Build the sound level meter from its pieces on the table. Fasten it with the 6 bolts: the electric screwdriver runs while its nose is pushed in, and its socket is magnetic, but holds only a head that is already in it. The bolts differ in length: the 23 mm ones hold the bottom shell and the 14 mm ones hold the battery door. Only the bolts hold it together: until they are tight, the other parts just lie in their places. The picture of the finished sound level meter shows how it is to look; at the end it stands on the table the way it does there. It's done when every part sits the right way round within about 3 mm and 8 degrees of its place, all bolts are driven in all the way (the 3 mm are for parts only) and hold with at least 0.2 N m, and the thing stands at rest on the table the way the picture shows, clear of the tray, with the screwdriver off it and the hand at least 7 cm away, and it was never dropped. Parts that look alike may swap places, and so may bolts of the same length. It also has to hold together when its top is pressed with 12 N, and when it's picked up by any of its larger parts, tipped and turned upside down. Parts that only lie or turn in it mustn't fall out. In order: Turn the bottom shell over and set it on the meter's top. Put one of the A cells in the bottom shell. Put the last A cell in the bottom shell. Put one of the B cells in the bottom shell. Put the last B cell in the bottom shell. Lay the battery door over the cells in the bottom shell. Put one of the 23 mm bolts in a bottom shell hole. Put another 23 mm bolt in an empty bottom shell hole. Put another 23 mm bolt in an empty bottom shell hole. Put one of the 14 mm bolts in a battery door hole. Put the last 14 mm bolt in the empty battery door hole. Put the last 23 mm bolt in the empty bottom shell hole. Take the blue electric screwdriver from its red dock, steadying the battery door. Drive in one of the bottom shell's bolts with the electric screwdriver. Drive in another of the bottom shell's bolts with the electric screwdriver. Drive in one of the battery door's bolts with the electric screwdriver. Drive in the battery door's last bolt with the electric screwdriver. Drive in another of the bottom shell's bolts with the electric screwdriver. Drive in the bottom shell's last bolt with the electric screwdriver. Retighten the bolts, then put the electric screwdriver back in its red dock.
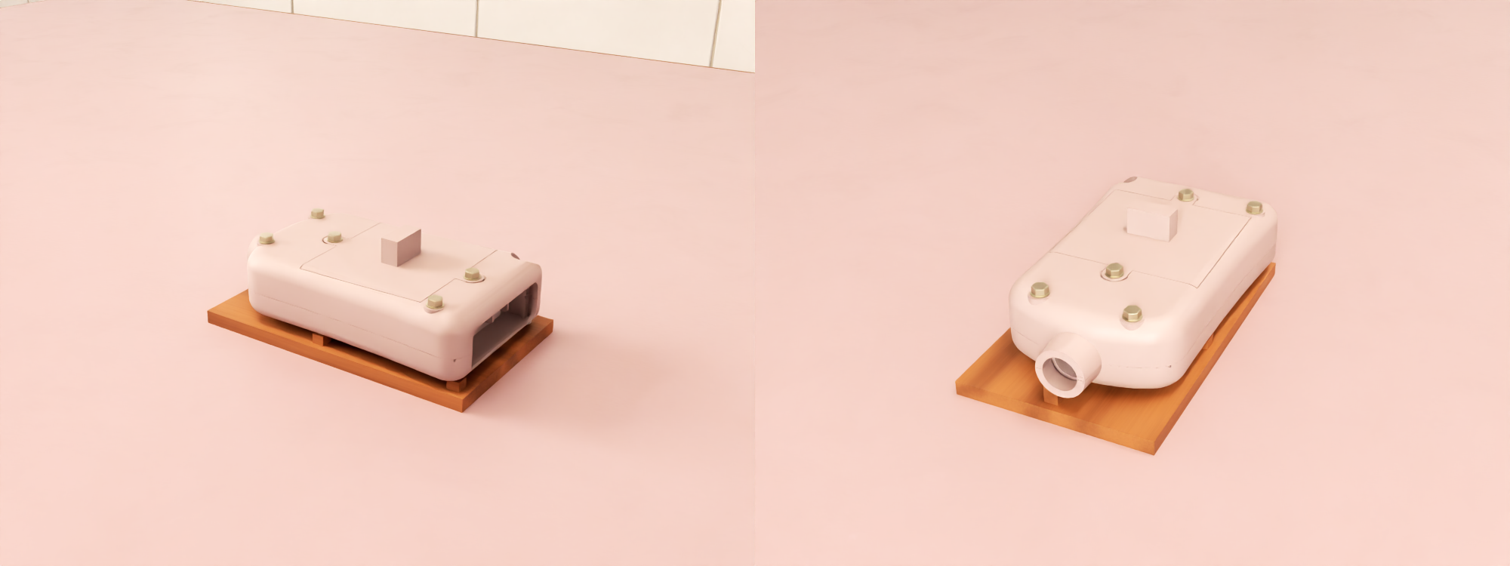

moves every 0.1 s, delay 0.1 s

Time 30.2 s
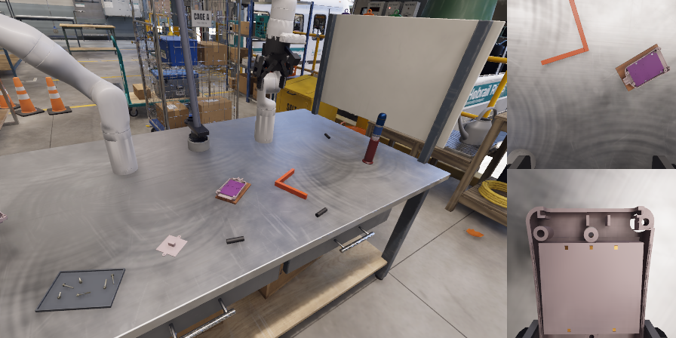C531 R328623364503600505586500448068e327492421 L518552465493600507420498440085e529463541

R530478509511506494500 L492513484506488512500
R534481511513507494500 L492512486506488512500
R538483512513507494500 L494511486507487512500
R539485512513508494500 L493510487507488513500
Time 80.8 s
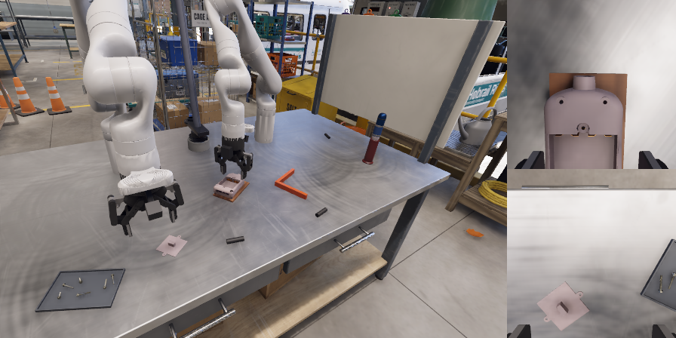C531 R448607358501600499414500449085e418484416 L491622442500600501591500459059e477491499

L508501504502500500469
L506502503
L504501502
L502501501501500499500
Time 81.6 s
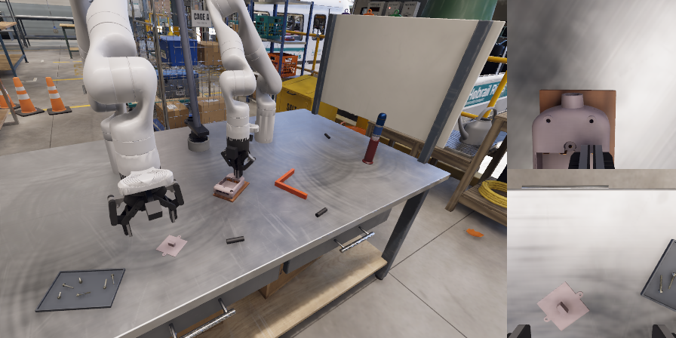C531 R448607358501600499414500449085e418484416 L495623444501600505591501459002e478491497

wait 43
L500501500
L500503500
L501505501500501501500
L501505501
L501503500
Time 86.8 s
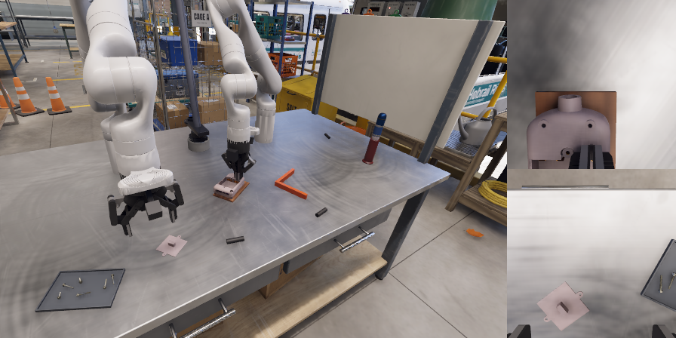C531 R448607358501600499414500449085e418484416 L495625444500600505591502458002e479492496

L499508504
L499509504
L498510505
L498511505
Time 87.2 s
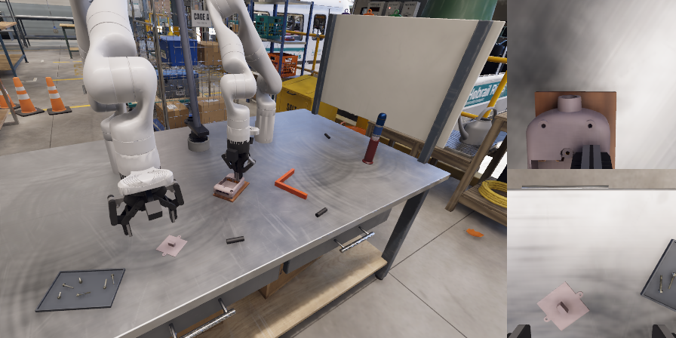C531 R448607358501600499414500449085e418484416 L495625444501600504591501458000e478492496

L498513506502500500500
L497514506
L497515507
L497516507
L497516507503501500500
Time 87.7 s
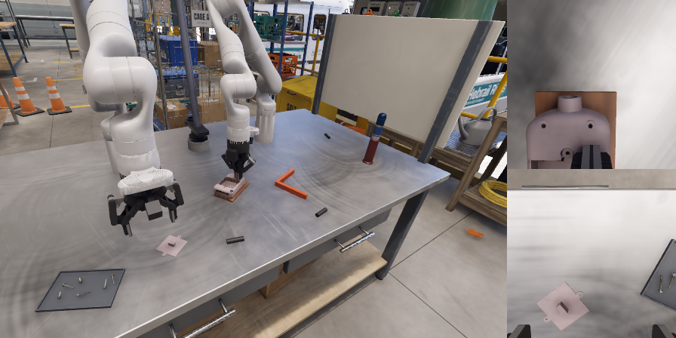C531 R448607358501600499414500449085e418484416 L495625444501600504591501458000e478492496

L497515507
L498512506
L499508505501500500500
L499504503e497502500
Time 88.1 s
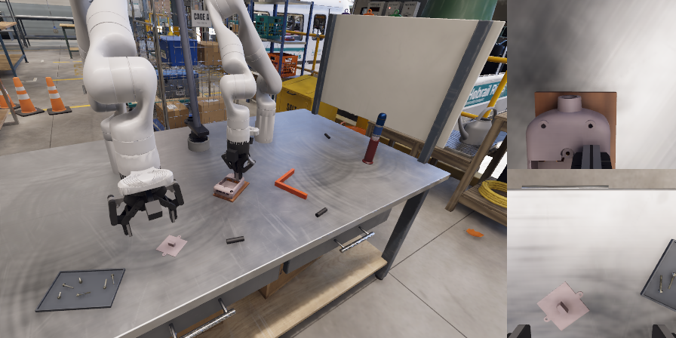C531 R448607358501600499414500449085e418484416 L495625444501600505591501458000e478492496

L500500502
L500497501500501500500
L500494499
L500493498
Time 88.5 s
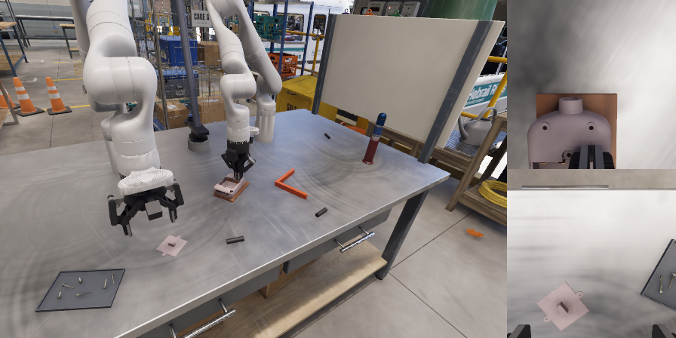C531 R448607358501600499414500449085e418484416 L495625445501600505591501458002e478491497

L500495499
hold
hold
hold
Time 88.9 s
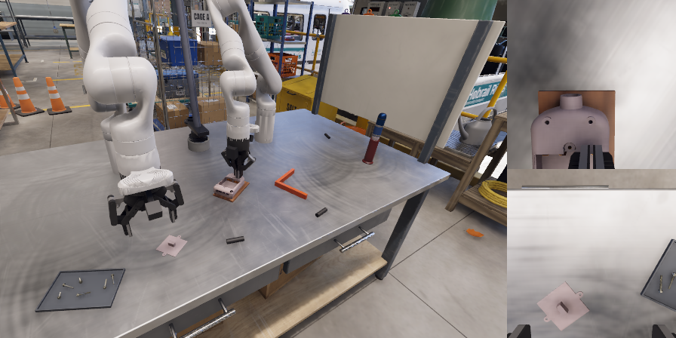C531 R448607358501600499414500449085e418484416 L495623444501600505591501458002e479491497

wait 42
L501499500500500500524
L502494499
L506489497
L514485494500502501500
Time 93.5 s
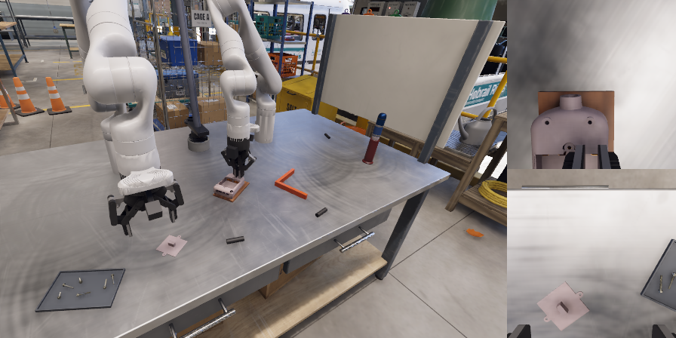C531 R448607358501600499414500449085e418484416 L496621444501600505590501457027e480490498

L524484491500504501500
L534485486499506501500e519496493
L541489483499507500500
L546492481500507500500
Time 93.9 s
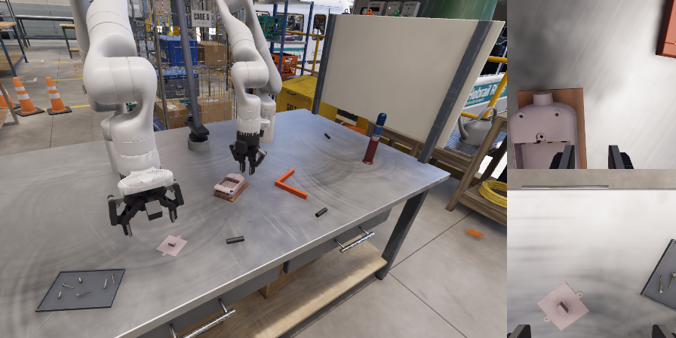C531 R448607358501600499414500449085e418484416 L505615440500600504588501452026e485488497

L547493478499508501500
L550497479499508501500
L551500479499508501500
L549504478499508500500e530513476
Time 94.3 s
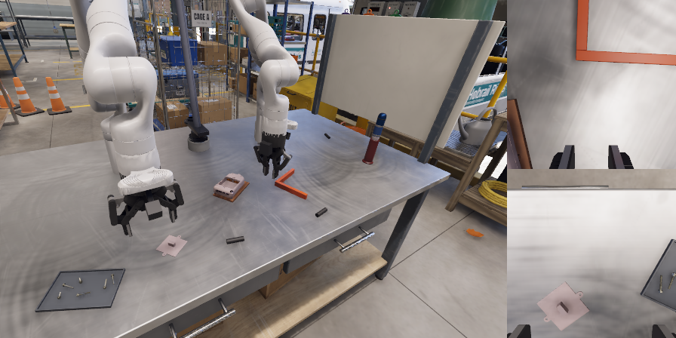C531 R448607358501600499414500449085e418484416 L528613430500600503581502441026e502490486

L548506476499507500500
L547508477499507501500
L548508479499507501500
L544510480499507501500
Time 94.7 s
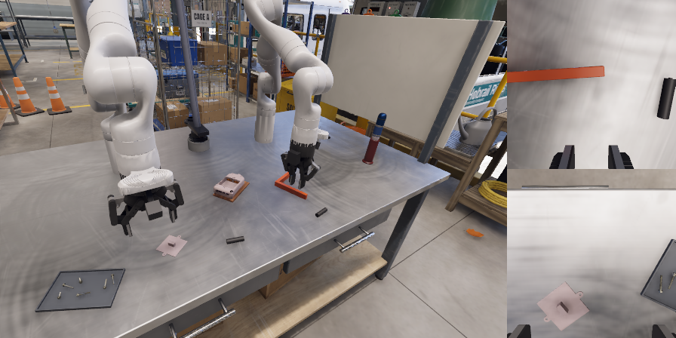C531 R448607358501600499414500449085e418484416 L548615420499600502574502433026e516497476

L539514482499507501500e528521481
L530517487499505500500
L519518491499503500500
L509515495
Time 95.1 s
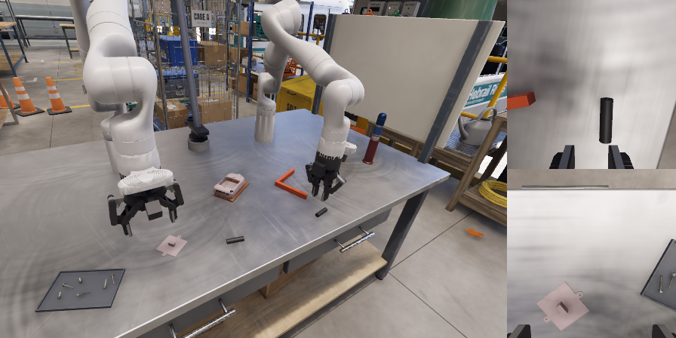C531 R448607358501600499414500449085e418484416 L562621413499600502568502427026e524504470

L504511499
hold
L500501500
hold
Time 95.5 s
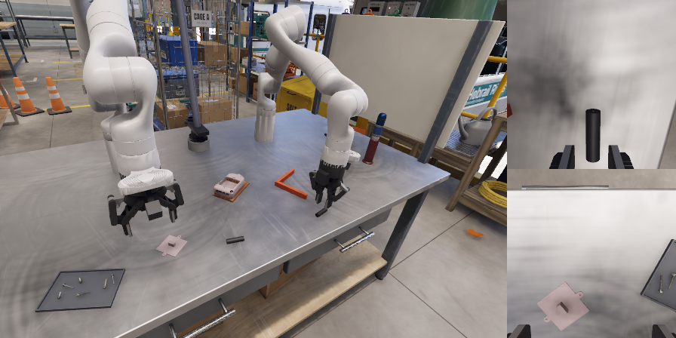C531 R448607358501600499414500449085e418484416 L565626412499600501567502426026e526507468

hold
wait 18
L500503500
L501507501
L501512501
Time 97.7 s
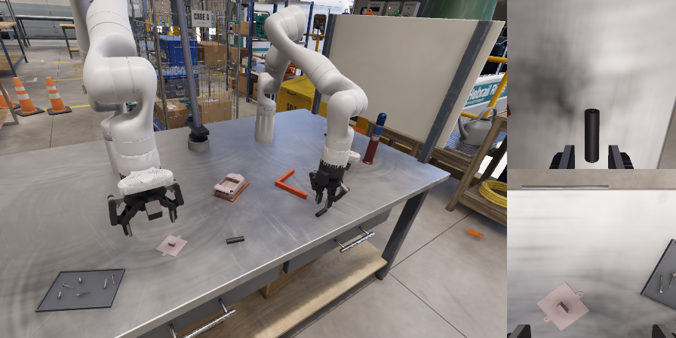C531 R448607358501600499414500449085e418484416 L565627412499600501567502426026e526507468

L502513499
L500512499
L500509500
L500506500
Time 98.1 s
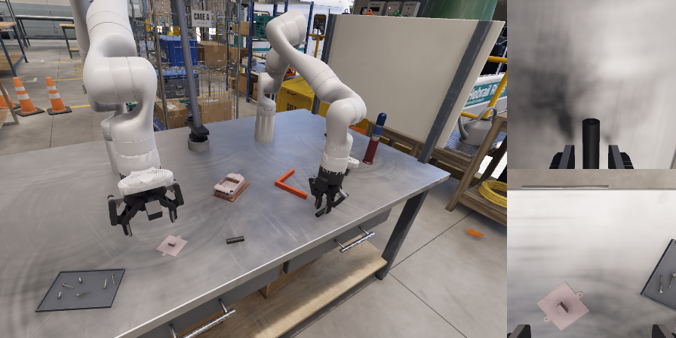C531 R448607358501600499414500449085e418484416 L565631412499600501567502426026e527509466

L500506501
hold
hold
hold
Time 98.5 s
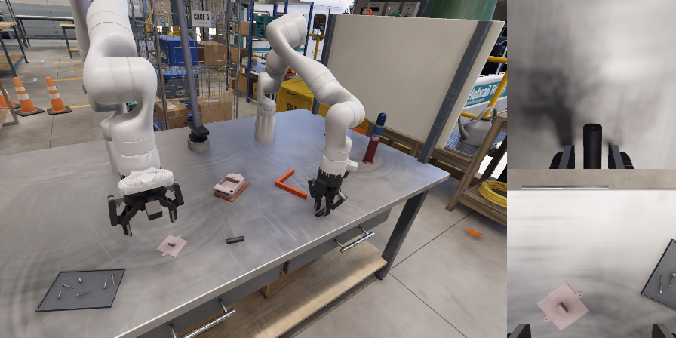C531 R448607358501600499414500449085e418484416 L565633412499600501567502426026e527510466

L500500500500501500481
hold
L500500500500500500500
hold
L500499500
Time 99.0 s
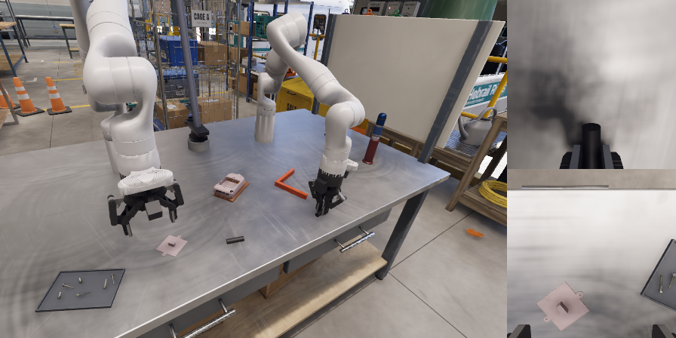C531 R448607358501600499414500449085e418484416 L565633412499600501567502426013e528510466

L500497500
L500493500
L500490500
L500490499
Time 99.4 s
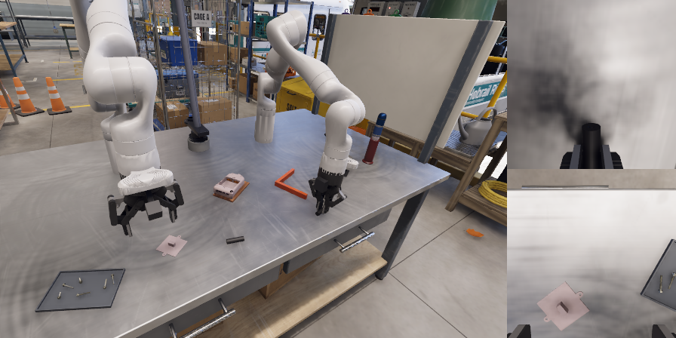C531 R448607358501600499414500449085e418484416 L565631412499600501567502426013e527509467

L500490500
L500492500
hold
hold
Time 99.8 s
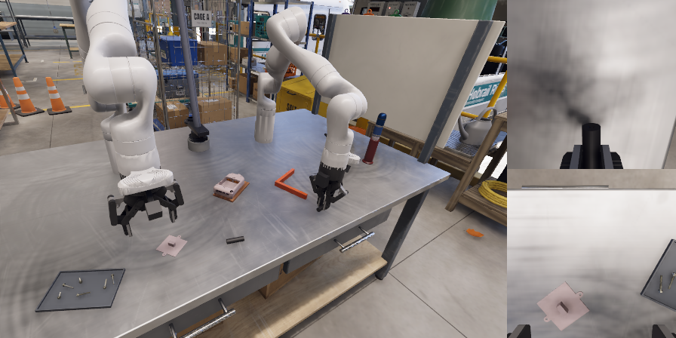C531 R448607358501600499414500449085e418484416 L565628412499600501567502426013e527507468

hold
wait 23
L499497500500499500500
L498491501500498500500
L496486501500495499500
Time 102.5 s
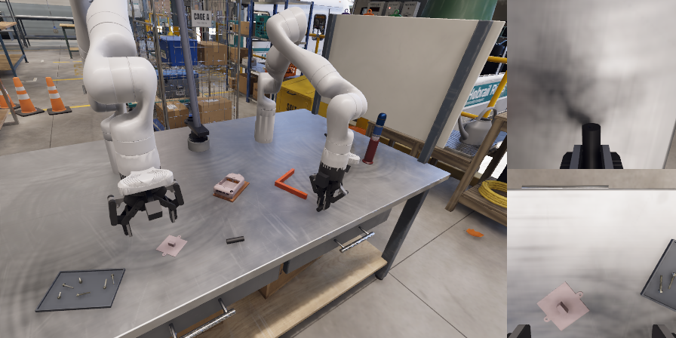C531 R448607358501600499414500449085e418484416 L565627412499600501567502426013e527506468

L493486501499491499500
L489488502499488499500e481492505
L489489505499484498500
L486490505499482498500
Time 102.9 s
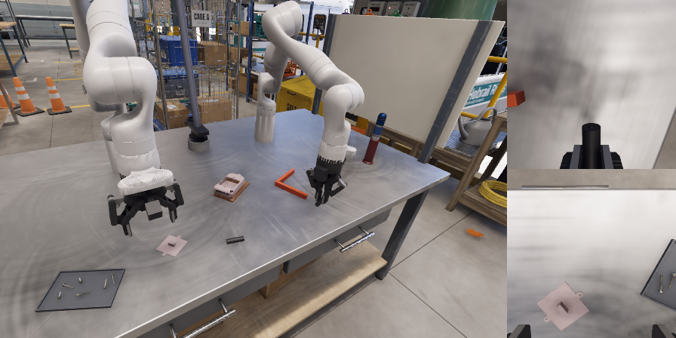C531 R448607358501600499414500449085e418484416 L561621413500600500578500437013e520503471

L486492505499482497500
L485495506500482497500
L485495506500482497500
L485494505500482497500
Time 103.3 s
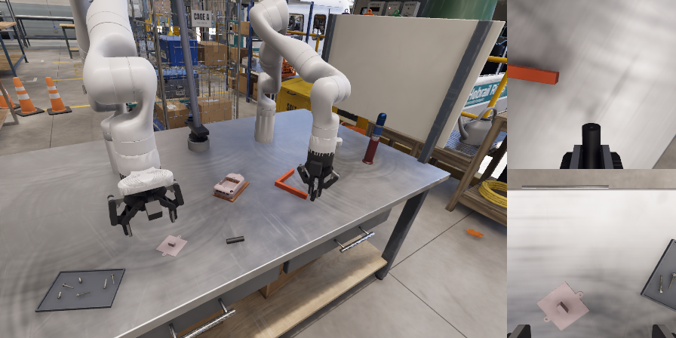C531 R448607358501600499414500449085e418484416 L556619416504600499590496457013e513501473

L485494505500482497500
L485495505500482497500
L486496505500482497500
L486497505500482497500e476506502
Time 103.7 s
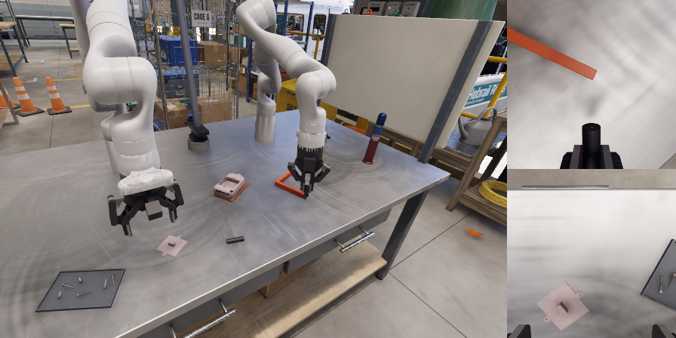C531 R448607358501600499414500449085e418484416 L550616418508600499598492484013e503500476

L485497505501482497500
L485497504501482498500
L486497503501482498500
L486498504501482497500
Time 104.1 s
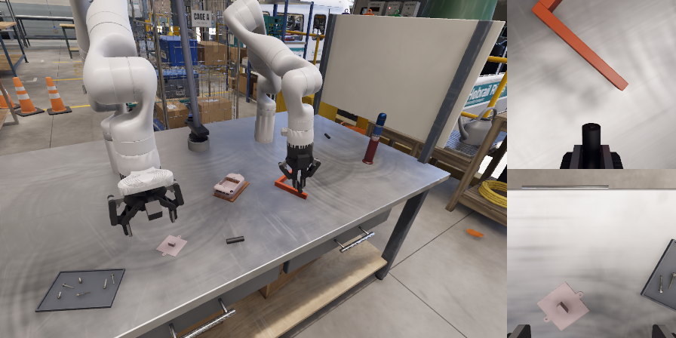C531 R448607358501600499414500449085e418484416 L543614420512599503598488514013e492503477

L484498505501482497500
L485498506502482498500
L487497506502482498500e485511498
L486499506502482498500
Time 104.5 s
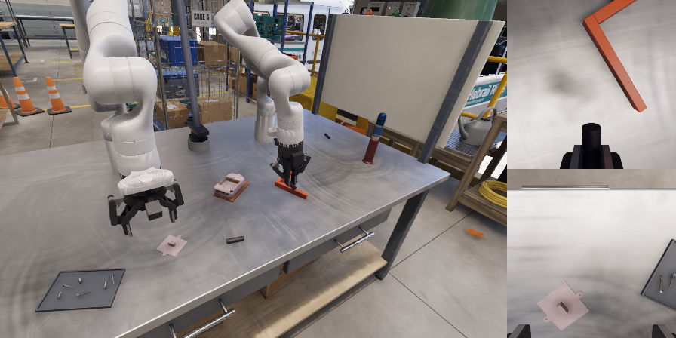C531 R448607358501600499414500449085e418484416 L537613422514599507592484537013e487505477

L486500505502482498500
L487501505502482498500
L486501506502482498500
L485500505502482499500
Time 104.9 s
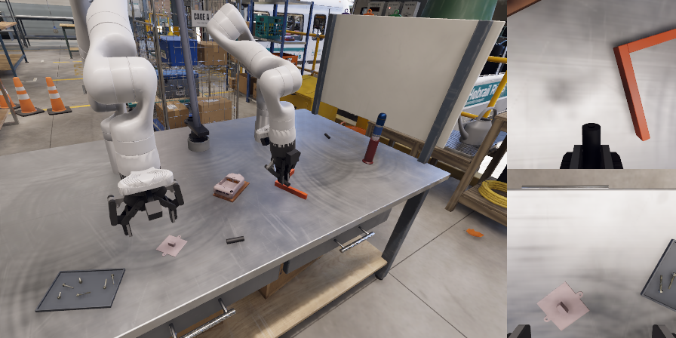C531 R448607358501600499414500449085e418484416 L531613425514598514575480563013e480511477

L485500505503481499500
L486501506503481499500e494512495
L485500505503482499500
L485501504503482499500
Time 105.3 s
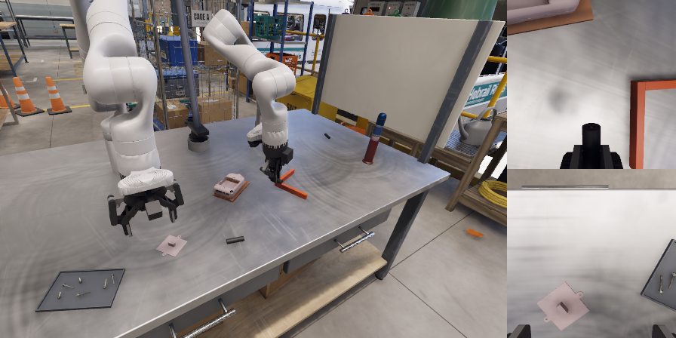C531 R448607358501600499414500449085e418484416 L525613427512597520557477579013e478514476

L485500504503482499500
L485500505502482500500
L484500505502482500500
L485500506503482500500e499507497
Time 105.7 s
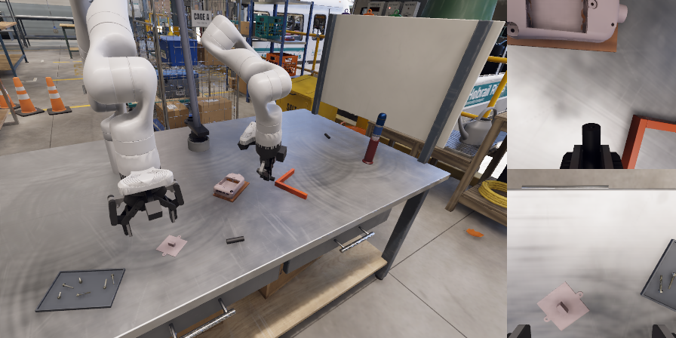C531 R448607358501600499414500449085e418484416 L519613429507596526534473590013e477517474

L485501506503482501500
L486501505503481501500
L486501505503481500500
L485501504503482501500
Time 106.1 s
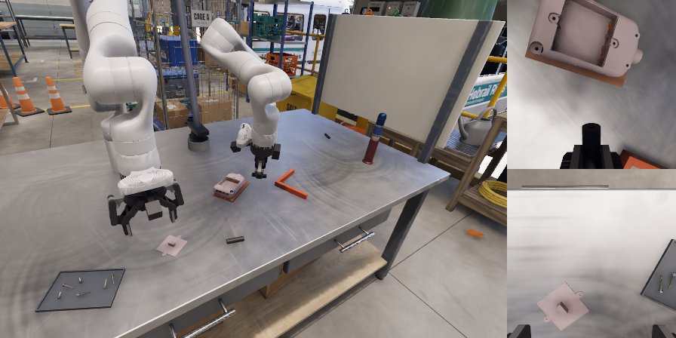C531 R448607358501600499414500449085e418484416 L512613432499595531508469595013e476519473

L485501504502482501500e499504498
L486501504502482501500
L484502504502482502500
L484502505503482502500
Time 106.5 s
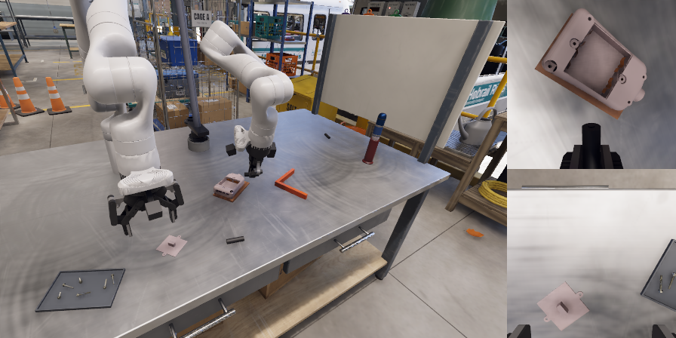C531 R448607358501600499414500449085e418484416 L505614434489594532479466592013e476521473

L484502505502482502500
L484502505502481502500
L483503504502481502500e495500503
L485503504502482502500
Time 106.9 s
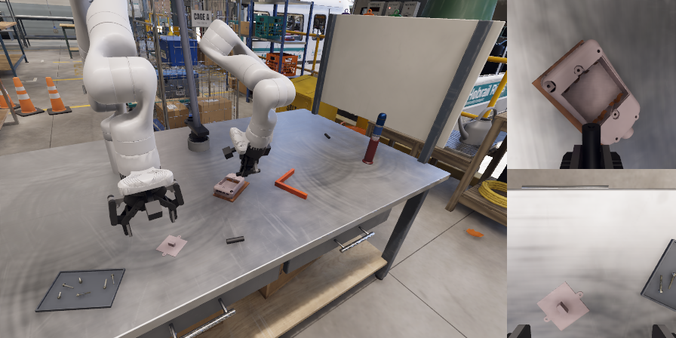C531 R448607358501600499414500449085e418484416 L498615436478592531456462581013e475520474

L485504505502482502500
L486504504502482502500
L484505504501482502500
L485506504501482502500e492499506
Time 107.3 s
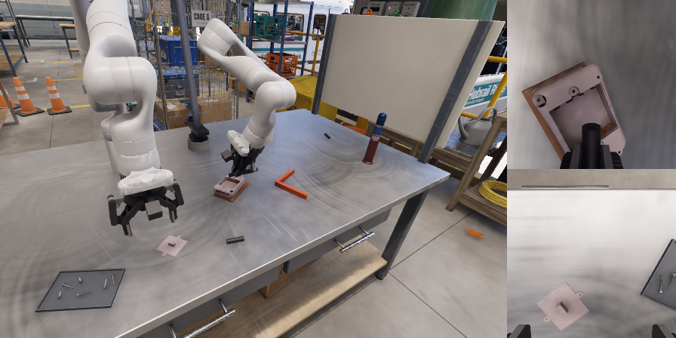C531 R448607358501600499414500449085e418484416 L492617438468591526437459565013e473519476

L485507504501482502500
L487509504501484502500
L488510503501487502500
L492510502500490502500
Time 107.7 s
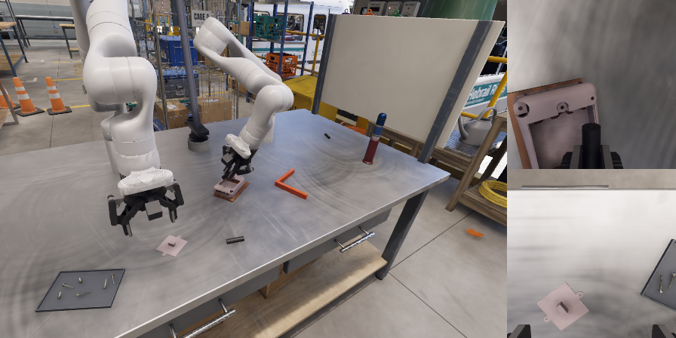C531 R448607358501600499414500449085e418484416 L486620440459590518424456547013e469519478

L495510503500494501500
L498508502500497500500
hold
hold
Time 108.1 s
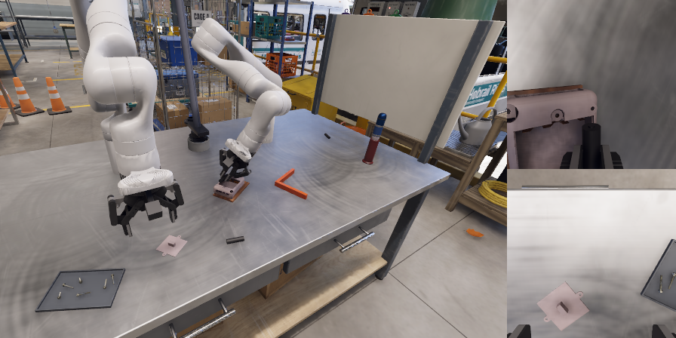C531 R448607358501600499414500449085e418484416 L484624441457589515421455540013e468520478

hold
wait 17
L500502500
L500504500499499500500
L500505500
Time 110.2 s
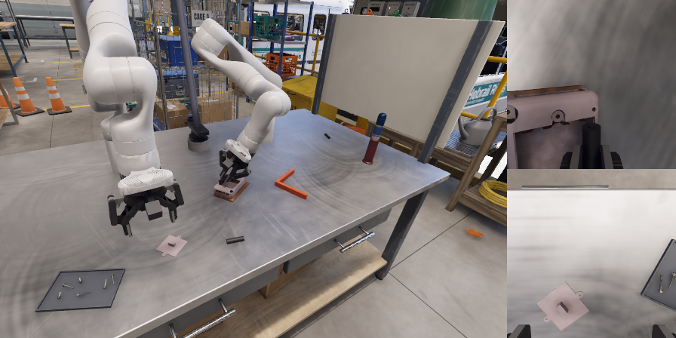C531 R448607358501600499414500449085e418484416 L484625441457589515420455540013e468520478

L499503499
L500502499e498505498
L500502500
hold
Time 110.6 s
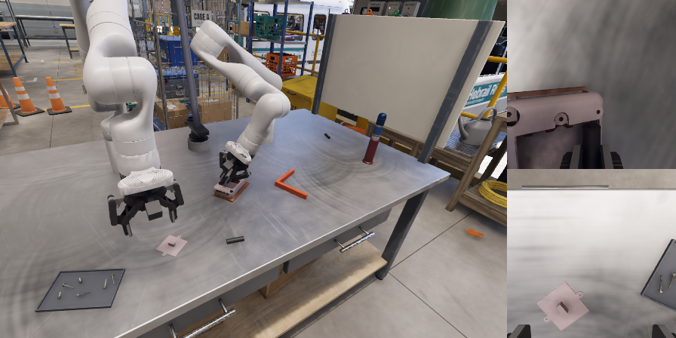C531 R448607358501600499414500449085e418484416 L484626441457589514420455540013e468521478

hold
L501500501502500500500
L501500501503500499500
L500501500504500498500
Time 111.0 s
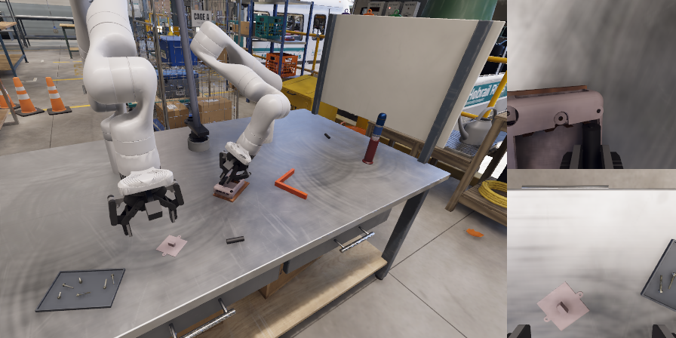C531 R448607358501600499414500449085e418484416 L484626441457589515420455540013e468522477

L499502500504500498500
L500502502
L501501502501500500500
hold
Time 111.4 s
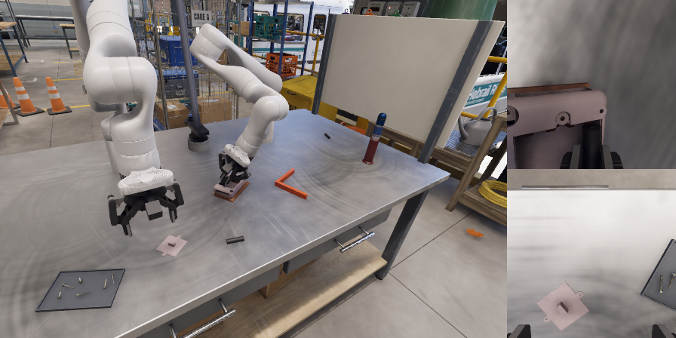C531 R448607358501600499414500449085e418484416 L484627442459589519419455538013e467523477

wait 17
L500500501500500500514
L500500501500500500505
hold
hold
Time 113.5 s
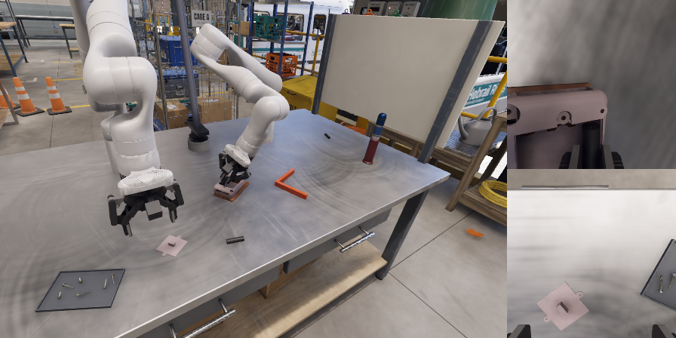C531 R448607358501600499414500449085e418484416 L484627442459589519419455537028e468523477

hold
hold
L500499499
L501497499
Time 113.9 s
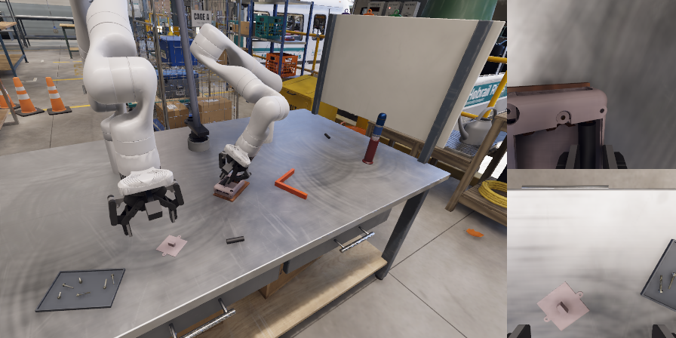C531 R448607358501600499414500449085e418484416 L484626442459589519419455537018e468523477

L503493499
L506490498
L506489498
L505490499
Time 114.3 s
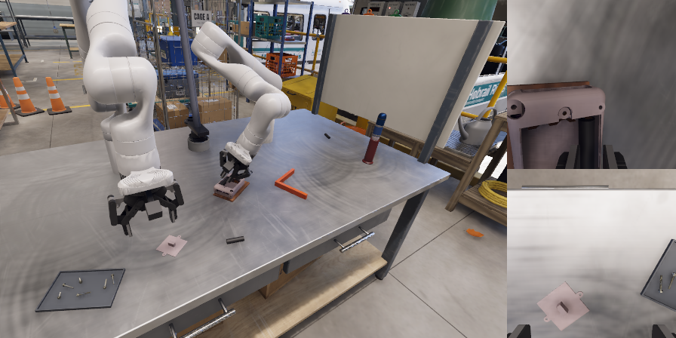C531 R448607358501600499414500449085e418484416 L485623441459589519419455537018e469521477

L503492499
hold
hold
hold
